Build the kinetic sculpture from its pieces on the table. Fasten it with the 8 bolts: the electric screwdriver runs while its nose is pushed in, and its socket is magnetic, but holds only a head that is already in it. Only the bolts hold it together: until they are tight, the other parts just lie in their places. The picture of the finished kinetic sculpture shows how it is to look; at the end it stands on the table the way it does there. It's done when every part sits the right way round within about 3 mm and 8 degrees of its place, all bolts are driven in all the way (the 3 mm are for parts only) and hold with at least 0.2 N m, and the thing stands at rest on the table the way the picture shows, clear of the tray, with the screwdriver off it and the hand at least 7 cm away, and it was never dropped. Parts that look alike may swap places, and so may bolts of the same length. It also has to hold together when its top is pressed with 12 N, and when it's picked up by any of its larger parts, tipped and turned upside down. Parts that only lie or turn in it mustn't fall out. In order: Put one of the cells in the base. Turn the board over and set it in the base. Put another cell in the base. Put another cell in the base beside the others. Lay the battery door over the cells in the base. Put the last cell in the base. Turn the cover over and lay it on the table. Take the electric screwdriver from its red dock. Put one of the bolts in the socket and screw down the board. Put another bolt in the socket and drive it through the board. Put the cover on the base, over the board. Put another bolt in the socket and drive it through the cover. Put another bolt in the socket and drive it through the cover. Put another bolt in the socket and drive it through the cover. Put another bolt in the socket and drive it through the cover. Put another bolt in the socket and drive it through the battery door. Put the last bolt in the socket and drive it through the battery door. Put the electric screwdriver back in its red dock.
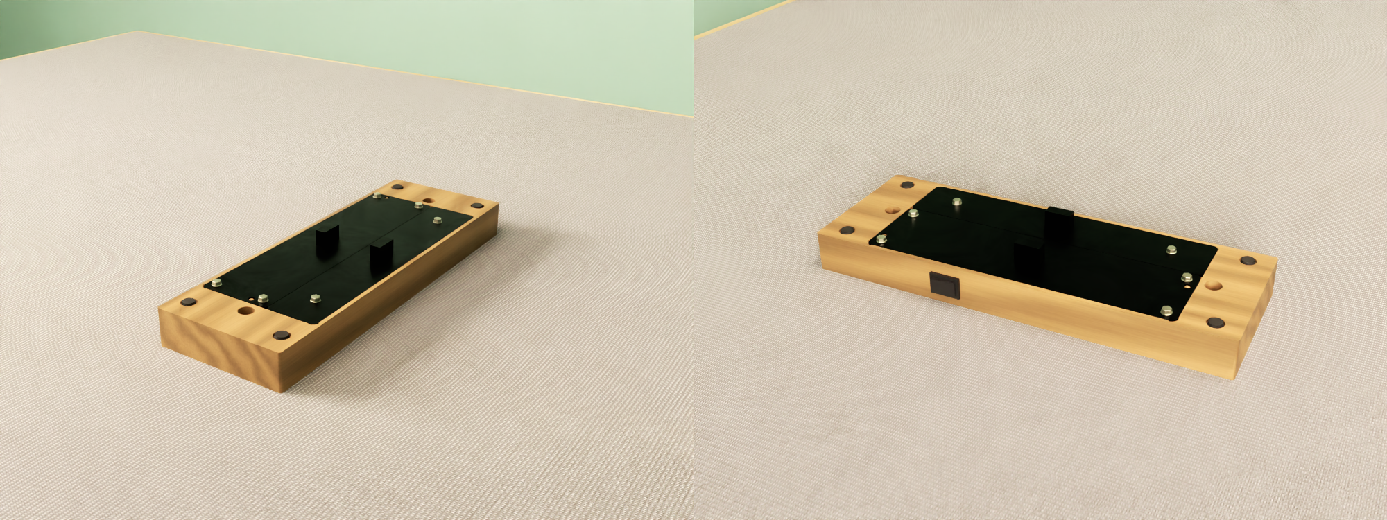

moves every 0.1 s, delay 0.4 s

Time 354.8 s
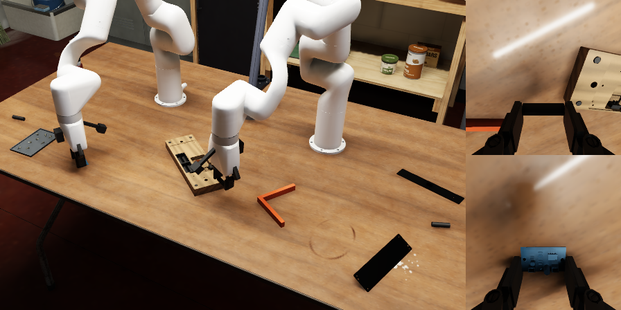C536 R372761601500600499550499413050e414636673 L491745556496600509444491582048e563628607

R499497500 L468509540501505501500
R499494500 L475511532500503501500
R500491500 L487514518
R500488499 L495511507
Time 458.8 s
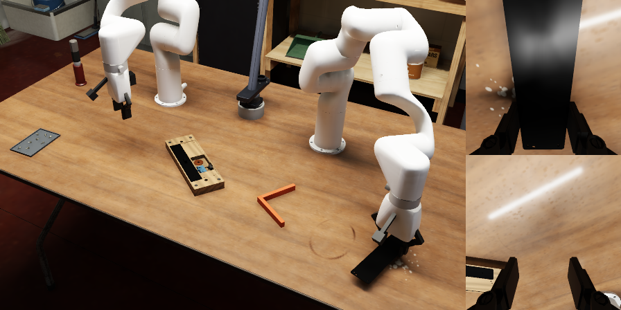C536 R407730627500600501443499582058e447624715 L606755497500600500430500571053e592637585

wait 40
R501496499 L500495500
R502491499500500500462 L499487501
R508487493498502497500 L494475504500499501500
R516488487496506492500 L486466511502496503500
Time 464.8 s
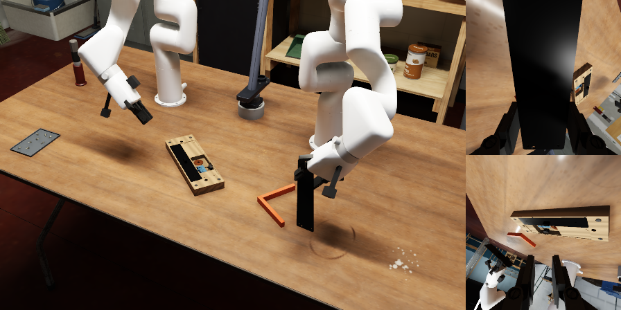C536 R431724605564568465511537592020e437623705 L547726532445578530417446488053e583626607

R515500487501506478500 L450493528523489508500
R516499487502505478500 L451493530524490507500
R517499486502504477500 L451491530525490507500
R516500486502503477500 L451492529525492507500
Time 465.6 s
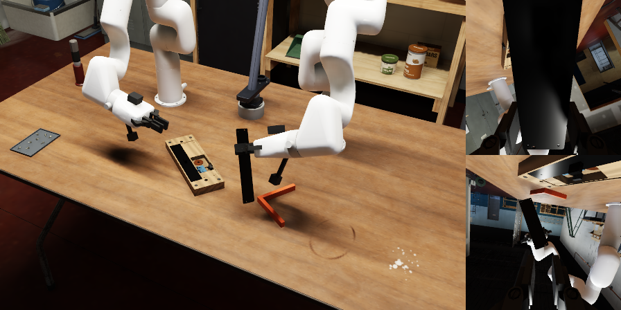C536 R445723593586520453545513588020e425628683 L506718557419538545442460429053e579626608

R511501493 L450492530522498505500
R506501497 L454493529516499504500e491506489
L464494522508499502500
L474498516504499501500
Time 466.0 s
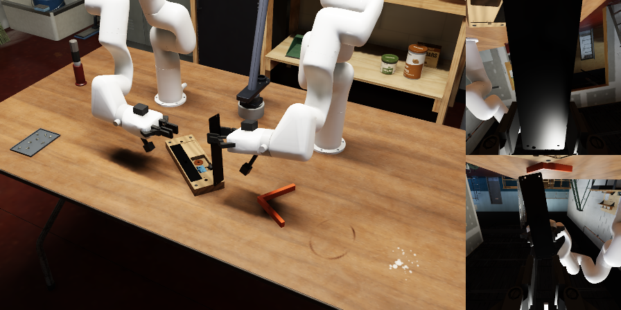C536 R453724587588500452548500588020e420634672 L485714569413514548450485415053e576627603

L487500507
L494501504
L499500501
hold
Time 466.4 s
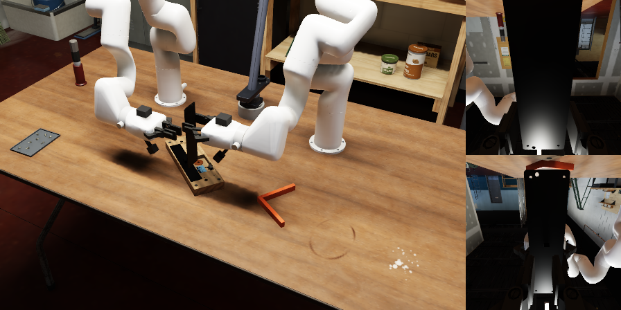C536 R456724585588500452548500588020e420635670 L468711580413500549451500413053e572630598

hold
hold
hold
hold
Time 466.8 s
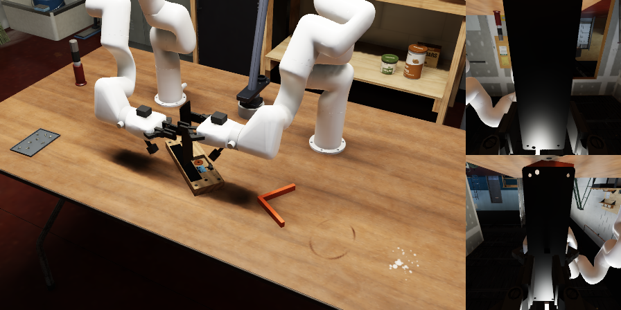C536 R455724585588500452548500588020e420635671 L466711582412500548452500412053e570630598

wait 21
R501500500
R505499499
R511499498501500500500
R514499497
R512499496
R508499497
hold
hold
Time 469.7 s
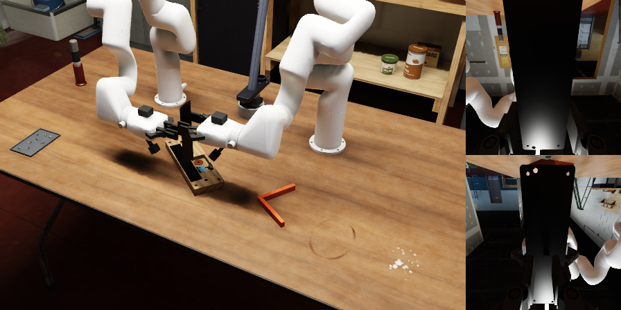C536 R458724585588500452548500588020e421635671 L466711581412500548452500412053e571630598

R499500500500501500480
hold
R500500500500500500500
hold
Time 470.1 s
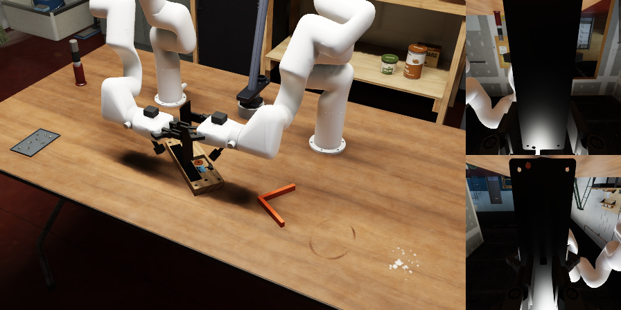C536 R461723584588500452548500588020e422634671 L466711581412500548452500412053e570630598

hold
hold
hold
hold
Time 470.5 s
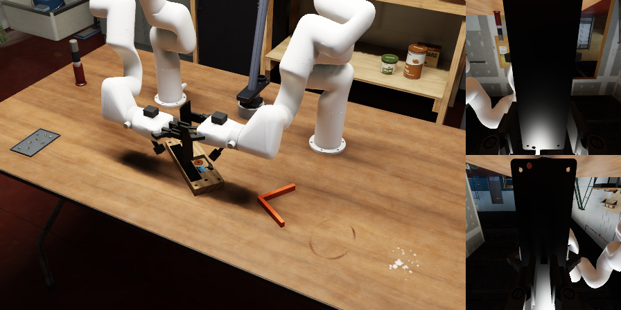C536 R461723584588500452548500588011e422634671 L466711581412500548452500412053e570630598

hold
hold
hold
hold
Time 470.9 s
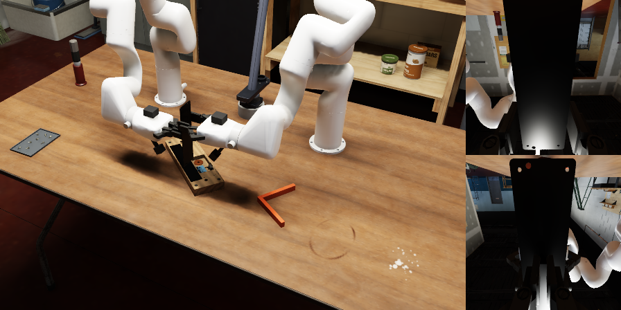C536 R461723584588500452548500588007e422634671 L466711581412500548452500412053e570630598

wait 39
L500500500500500500515
L500500500500500500513
hold
hold
hold
hold
hold
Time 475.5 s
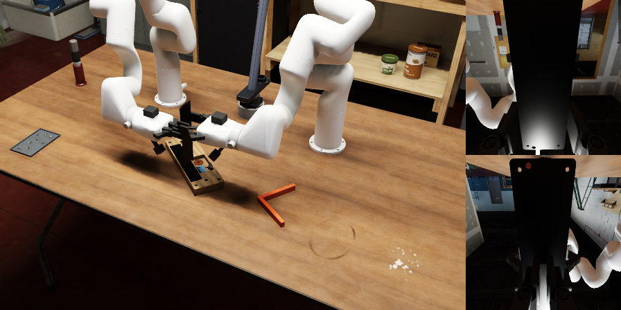C536 R461724584588500452548500588007e422634671 L466711581412500548452500412056e570630598

R496500503 L505500497
R489501507 L511501493
R480504513503500503500 L519500487495500497500
R476507518506500506500 L524497485489501494500
R476508519510501510500 L524495484483501492500
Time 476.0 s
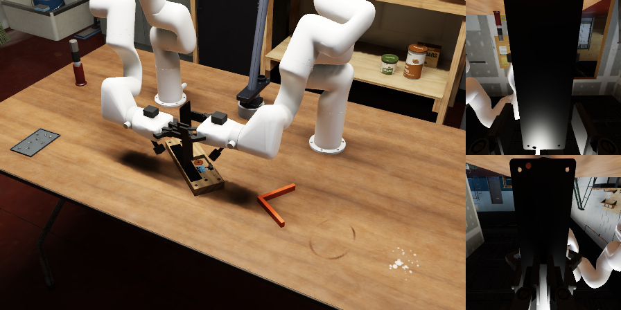C536 R461724584588500452548500588007e422634671 L466711581412500548452500412066e570630598

R481509517513501512500 L522498487480502490500
R486507515514500514500 L518498489478504489500
R486508514515501515500 L518498488478504488500
R486509514515502515500 L517498488478505488500
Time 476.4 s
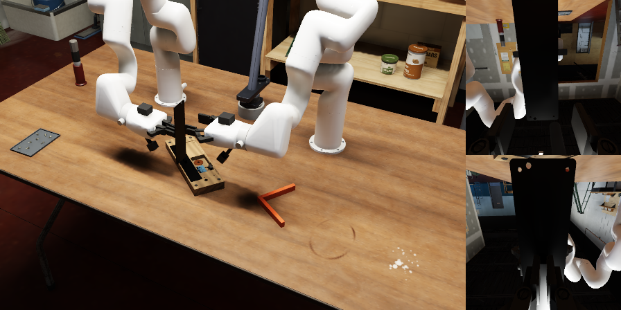C536 R454725589587506452549498587007e422632674 L473711577412507548452495412066e573628603

R484509515514503515500 L518497486478507488500
R484509516514503515500 L518498487480508488500
R483508517514503515500 L518497487479508487500
R484509517514503515500 L518498488481508487500
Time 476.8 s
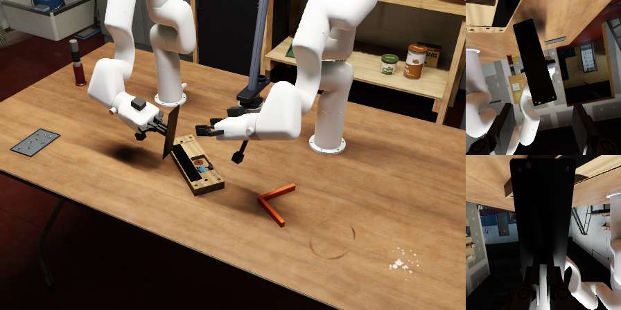C536 R447729596583531454551490585007e427627685 L481710571417533545447477419066e575624616

R484510517514504516500 L519497488481510487500
R486510516513504516500 L520498487482511486500
R486509515512505515500 L518497487482511486500
R486509515513505516500 L518497487482512486500
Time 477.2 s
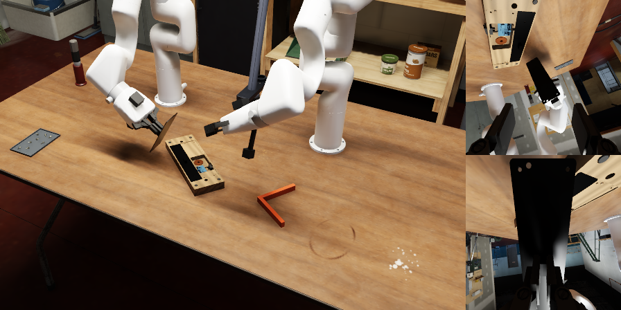C536 R440733603572557460558484580007e432624695 L489709566429559538434464434066e576623626

R485509514513505516500 L517498488484513485500
R485510515512505516500 L518498488485513485500
R486511515511506516500 L519498488486513485500
R487511515511506516500 L520499488486514484500
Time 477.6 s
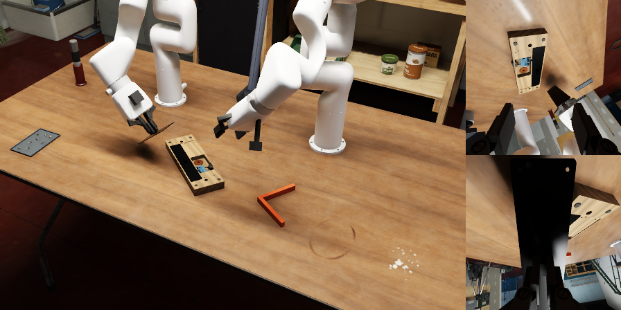C536 R433737610555578468567483573007e437623703 L497708560448580528419463455066e577623631

R486511515511506516500 L519499488487514483500
R485512516511506517500 L519501487488514483500
R487514515510506516500 L520504486491513484500
R487521515508505514500 L518507488494509488500
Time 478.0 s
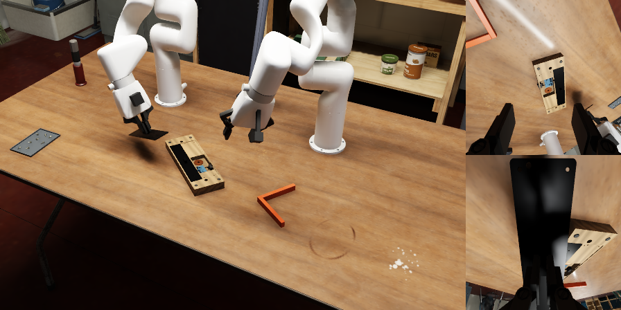C536 R427741616533592480576487564007e440623707 L505707554470594516406474480066e576623634

R488529516506504511500 L513508491497504494500
R492528512504502506500 L508508495
R497521505
R499510500
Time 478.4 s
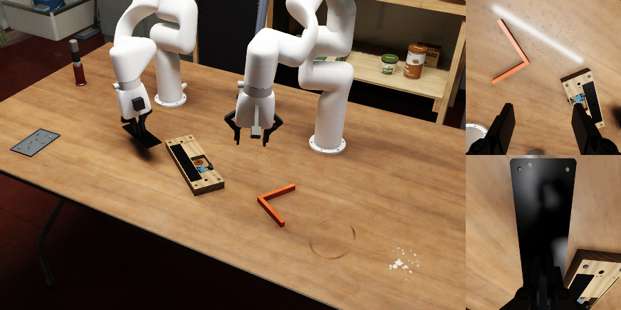C536 R421746622509599493584496555007e442623707 L514707548495600503400495502066e576623633

hold
hold
hold
R500500500
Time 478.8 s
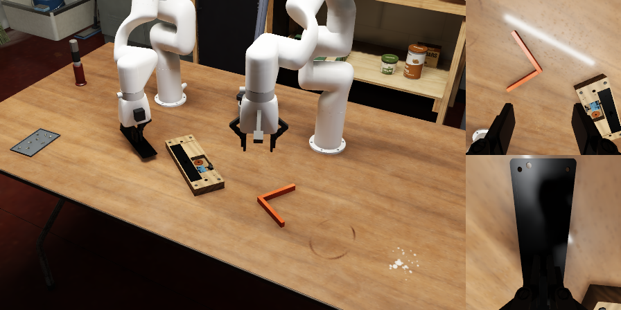C536 R417756627499600499586501552007e438623699 L517710546500600500400500506066e576623632

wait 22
R500502500
R500505501
R499507501
R499507501501500500500
R499505500
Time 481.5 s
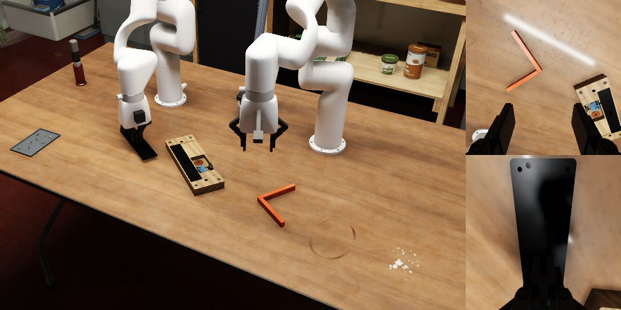C536 R417757627499600499585501552007e437623698 L517710546500600500400500506066e576623632

hold
hold
hold
hold
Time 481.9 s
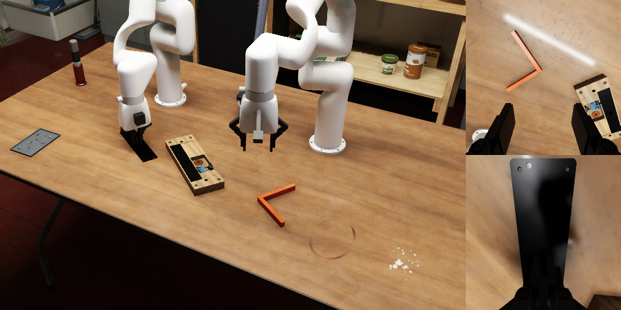C536 R417760627499600500585501552007e435624696 L517710546500600500400500506066e576623632

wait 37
R500502501500500500515
R500502501500500500511
hold
hold
hold
hold
R501499500
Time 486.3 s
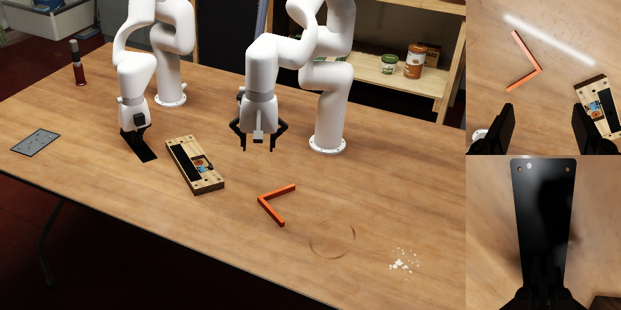C536 R417760627499600500585501552008e435624695 L517710546500600500400500506066e576623632

R501495500
R500491500
R500483500
R500478500
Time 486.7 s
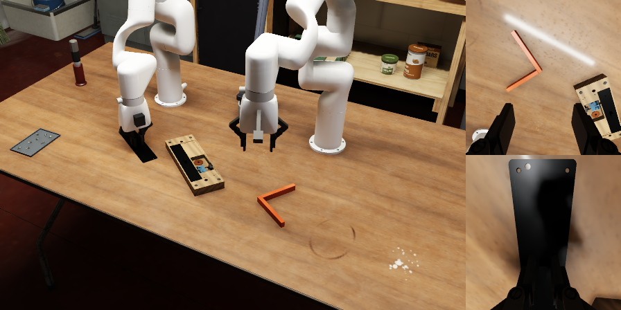C536 R417761627499600500585501552018e435624695 L517710546500600500400500506066e576623632

R500479499
R500488500
R500494499
hold
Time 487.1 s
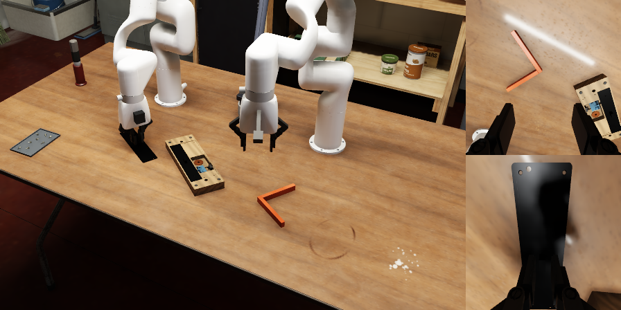C536 R417757628499600500585501552018e438623699 L517710546500600500400500506066e576623632

hold
hold
hold
hold
